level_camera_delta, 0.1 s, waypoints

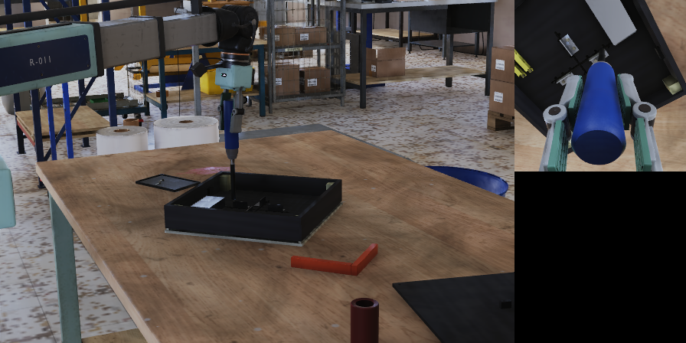R -69 369 1876, -10 99 -9, -60 1 80, 31. Base. Camera 583, -1 25 97, 100 2 0

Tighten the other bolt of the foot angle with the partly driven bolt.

R505498507500500499490 B500500500
